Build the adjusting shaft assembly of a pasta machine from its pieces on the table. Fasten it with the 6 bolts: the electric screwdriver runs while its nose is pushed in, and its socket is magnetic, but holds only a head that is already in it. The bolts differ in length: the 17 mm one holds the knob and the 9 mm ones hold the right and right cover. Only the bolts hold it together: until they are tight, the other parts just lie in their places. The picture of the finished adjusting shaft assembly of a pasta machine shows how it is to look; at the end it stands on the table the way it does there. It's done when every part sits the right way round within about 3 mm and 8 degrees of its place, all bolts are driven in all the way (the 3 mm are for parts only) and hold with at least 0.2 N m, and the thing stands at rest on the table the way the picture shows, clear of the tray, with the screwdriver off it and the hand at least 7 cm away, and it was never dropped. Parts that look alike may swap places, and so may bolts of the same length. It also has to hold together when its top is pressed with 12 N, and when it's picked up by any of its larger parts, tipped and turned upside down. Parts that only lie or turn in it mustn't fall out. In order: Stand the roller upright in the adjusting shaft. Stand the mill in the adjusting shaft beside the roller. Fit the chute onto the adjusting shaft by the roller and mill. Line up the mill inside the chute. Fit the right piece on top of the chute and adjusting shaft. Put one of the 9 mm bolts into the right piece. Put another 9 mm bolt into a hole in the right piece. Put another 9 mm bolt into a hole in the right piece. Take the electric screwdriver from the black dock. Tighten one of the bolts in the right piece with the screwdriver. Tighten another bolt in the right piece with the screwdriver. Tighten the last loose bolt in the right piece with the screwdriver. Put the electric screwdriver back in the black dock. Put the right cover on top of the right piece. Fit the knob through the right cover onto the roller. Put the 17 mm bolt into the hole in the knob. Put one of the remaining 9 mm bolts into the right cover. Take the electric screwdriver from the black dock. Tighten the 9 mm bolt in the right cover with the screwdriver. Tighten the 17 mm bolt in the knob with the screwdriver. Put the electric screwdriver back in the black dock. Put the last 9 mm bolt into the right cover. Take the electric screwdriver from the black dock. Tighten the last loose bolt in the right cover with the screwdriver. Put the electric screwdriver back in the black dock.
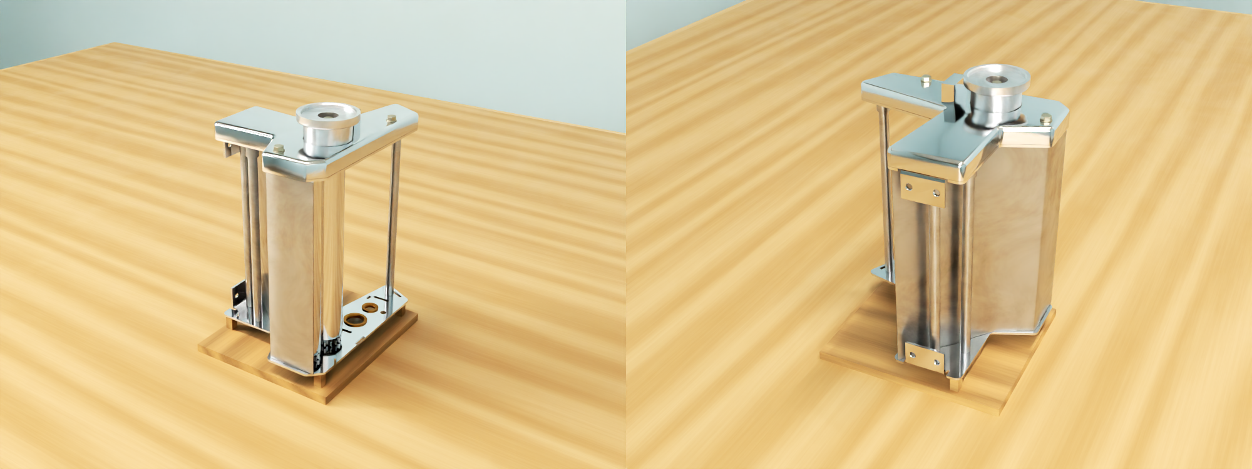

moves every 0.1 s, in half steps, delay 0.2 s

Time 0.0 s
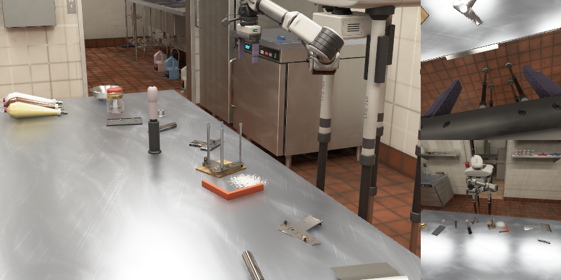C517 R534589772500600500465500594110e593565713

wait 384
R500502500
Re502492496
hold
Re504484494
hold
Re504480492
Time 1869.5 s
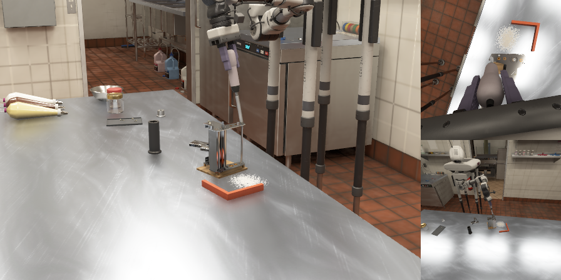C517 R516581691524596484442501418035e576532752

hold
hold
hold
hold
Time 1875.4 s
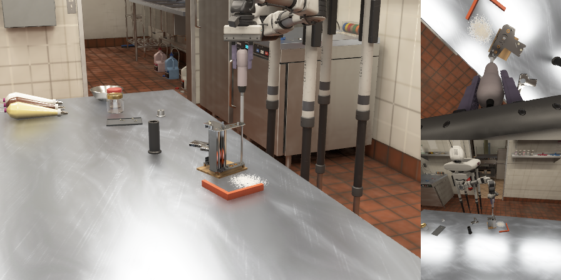C517 R524580686499600491401501516035e588540753

hold
hold
hold
hold
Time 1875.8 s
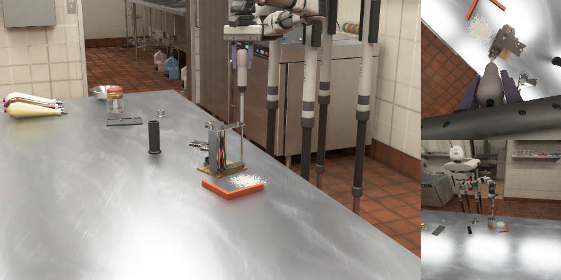C517 R524580686499600491401501516035e588540753

hold
hold
hold
hold
hold
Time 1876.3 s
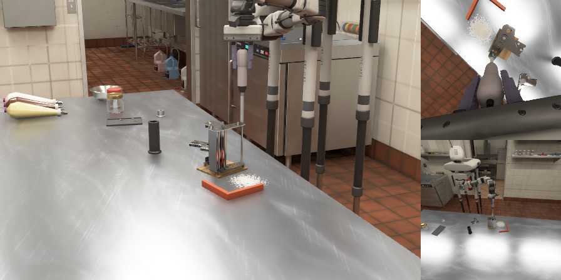C517 R524580686499600491401501516035e588540753

hold
hold
hold
hold
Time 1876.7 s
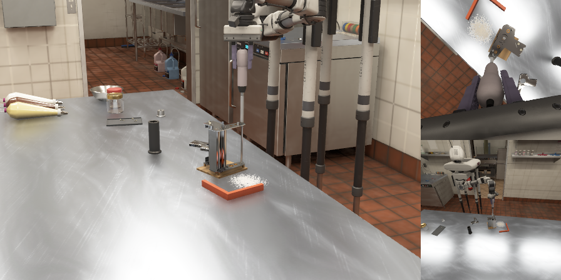C517 R524580686499600491401501516035e588540753

hold
hold
hold
hold
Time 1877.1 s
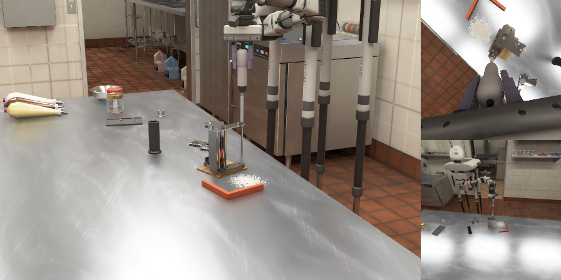C517 R524580686499600491401501516035e588540753

hold
hold
hold
hold
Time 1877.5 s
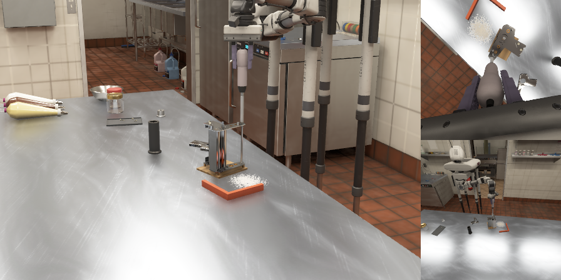C517 R524580686499600491401501516035e588540753

hold
hold
hold
hold
hold
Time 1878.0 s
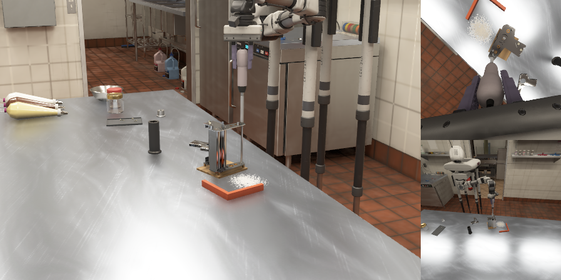C517 R524580686499600491401501516035e588540753

hold
hold
hold
hold
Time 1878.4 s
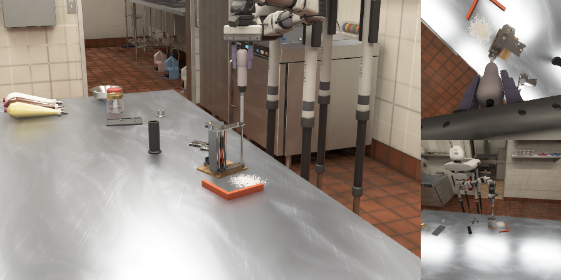C517 R524580686499600491401501516035e588540753

hold
hold
hold
hold
hold
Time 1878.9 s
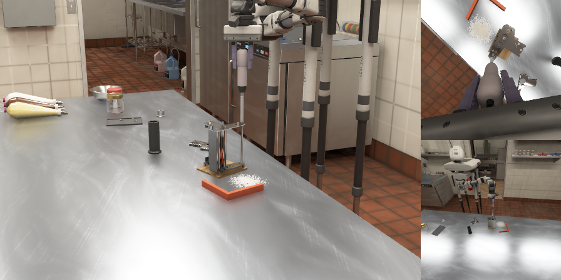C517 R524580686499600491401501516035e588540753

hold
hold
hold
hold
hold
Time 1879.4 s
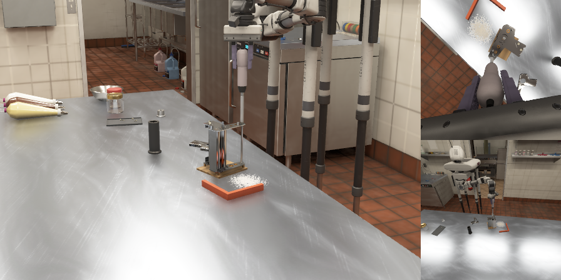C517 R524580686499600491401501516035e588540753

hold
hold
hold
R500504498
R500506498
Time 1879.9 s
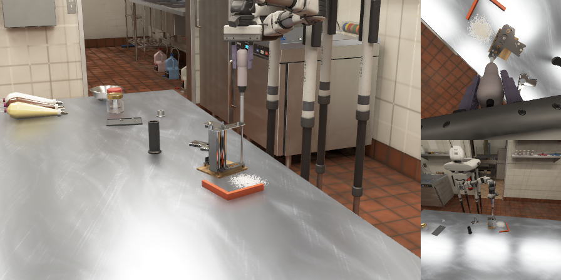C517 R524580686499600491401501516035e588540753

R500508498
hold
R500508498
hold
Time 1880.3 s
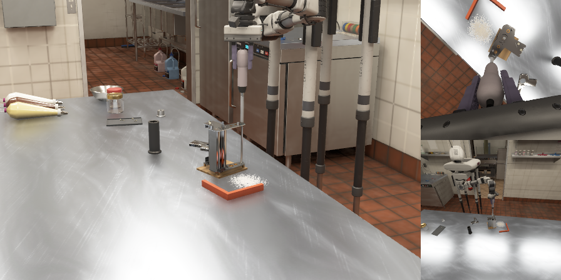C517 R524581686499600491401500516035e588540753

R500508500
hold
R498508500
hold
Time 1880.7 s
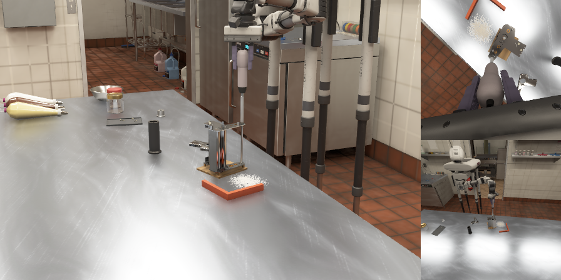C517 R524581686499600491401500516035e588541753

R496508498
R498508496
hold
R500510498
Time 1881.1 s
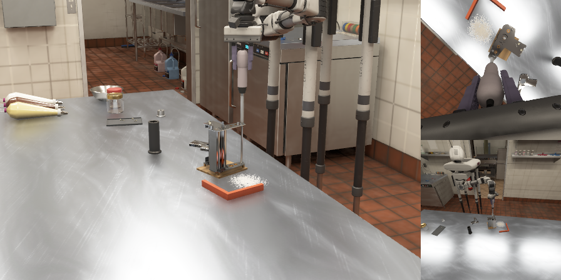C517 R524581686499600491401501516035e588541753

hold
R500508500
R500508500
hold
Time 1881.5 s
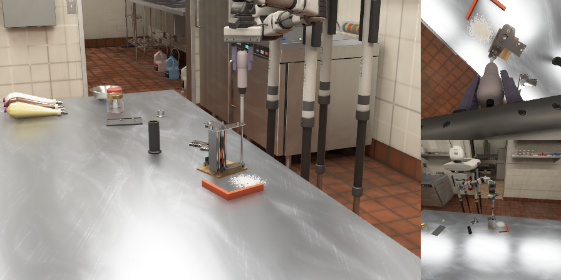C517 R524581686499600491401500516035e588541752

R498508500
hold
R496510498
R498510496
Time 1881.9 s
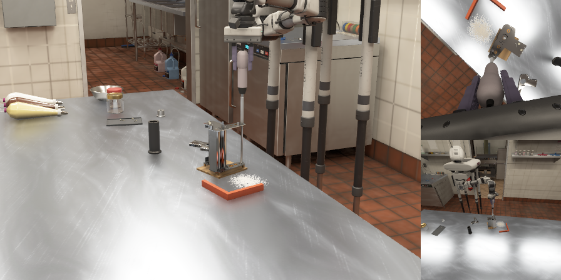C517 R524581686499600491401500516035e588541753

hold
hold
R500508498
hold
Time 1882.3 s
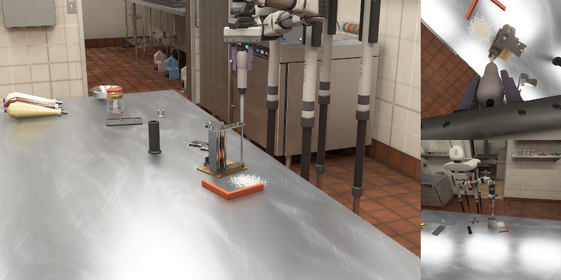C517 R524582686499600491401501516035e588541752

R500510500
hold
hold
R498508498
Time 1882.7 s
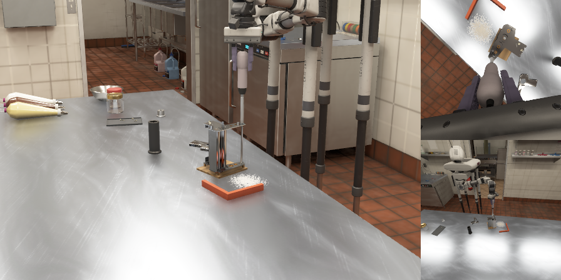C517 R524582686499600491401500516035e588541752

hold
R498510498
hold
hold
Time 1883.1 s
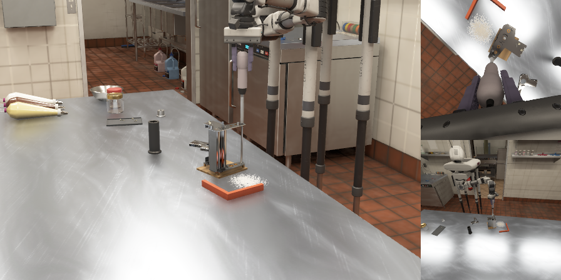C517 R524582686499600491401500516035e588541752

hold
hold
hold
hold
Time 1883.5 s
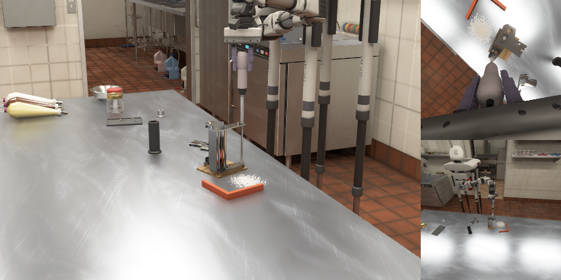C517 R524582686499600491401500516035e588541752

R498510498
hold
hold
hold
hold
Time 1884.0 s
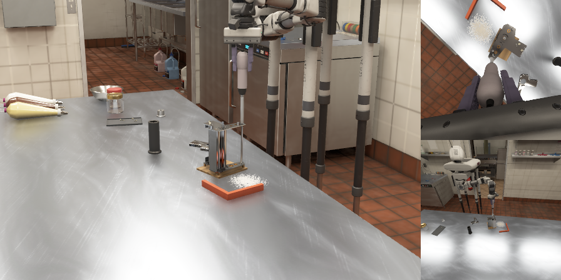C517 R524582686499600491401501516035e588541752

hold
hold
hold
hold
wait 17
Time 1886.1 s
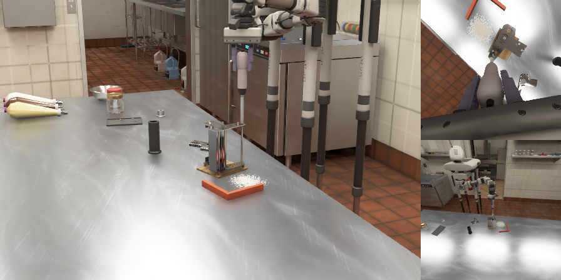C517 R524582686499600491401501516035e588541752

hold
hold
hold
hold
hold
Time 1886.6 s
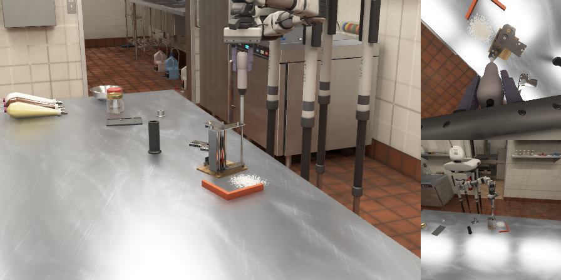C517 R524582686499600491401501516035e588541752

hold
hold
hold
hold
hold
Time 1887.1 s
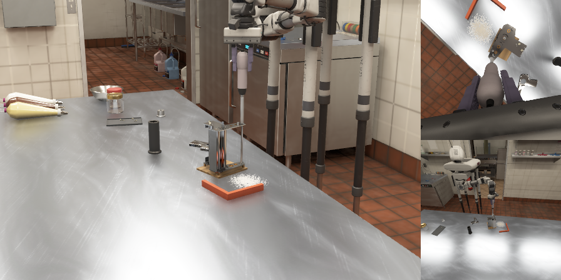C517 R524582686499600491401501516035e588541752

hold
hold
hold
hold
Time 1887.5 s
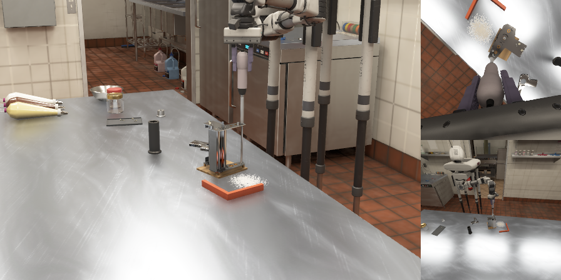C517 R524582686499600491401501516035e588541752

hold
hold
hold
hold
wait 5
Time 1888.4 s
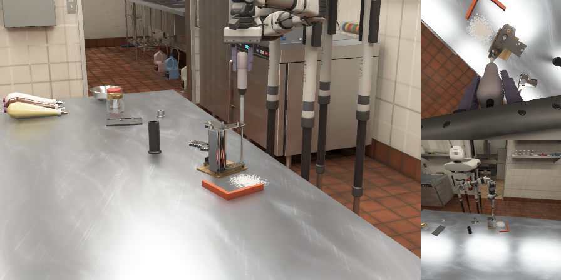C517 R524582686499600491401501516035e588541752

hold
hold
hold
hold
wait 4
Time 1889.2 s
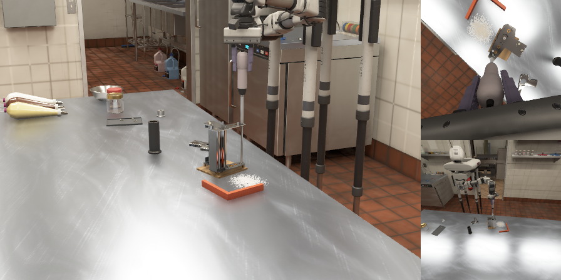C517 R524582686499600491401501516035e588541752

hold
hold
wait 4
R500500498
R498486498
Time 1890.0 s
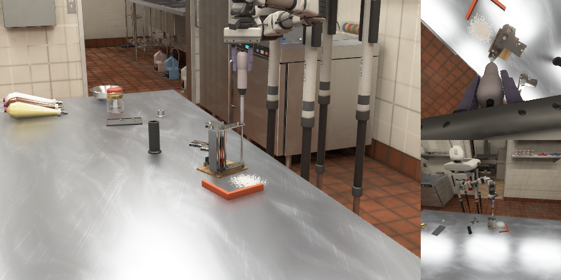C517 R524582686499600491401501516035e588541752

R480476495
R456468491
R430468490
R417480485
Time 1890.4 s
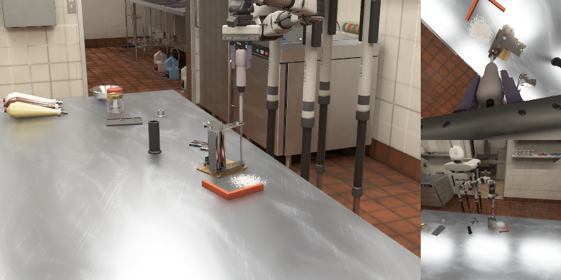C517 R521579685500600491401501516035e586540752

R417488483
R429492484
R448492488
R464492491
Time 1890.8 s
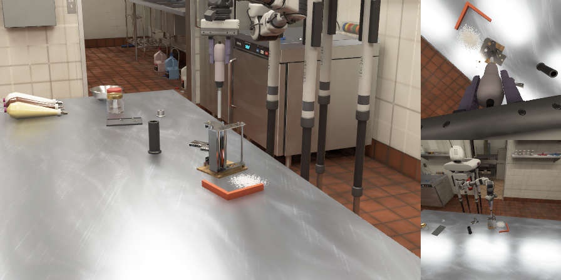C517 R504575682498600491401500516035e571538748

R480496497
hold
R500498500
hold
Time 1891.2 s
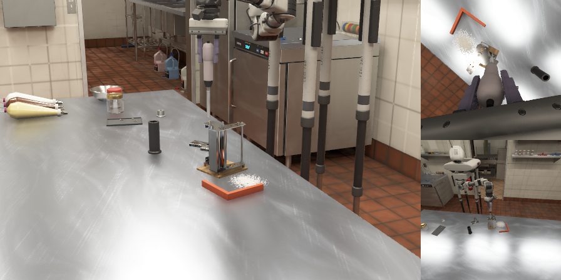C517 R497575680498600491401500516035e561538747

hold
hold
hold
hold
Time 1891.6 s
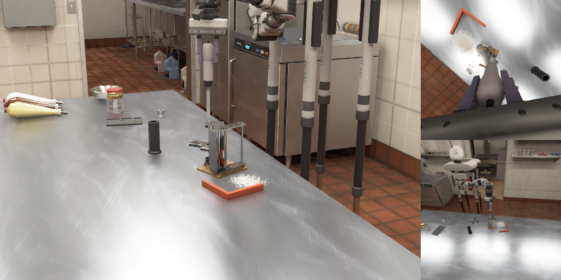C517 R497575680498600491401500516035e561538747

hold
hold
hold
hold
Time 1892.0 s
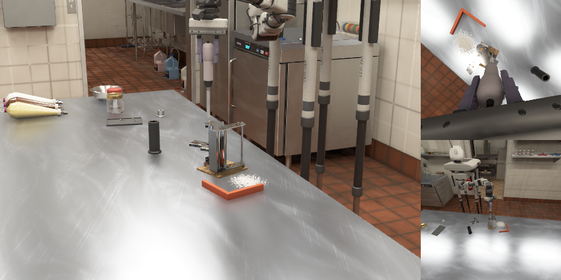C517 R497575680498600491401500516035e561538747

hold
hold
hold
hold
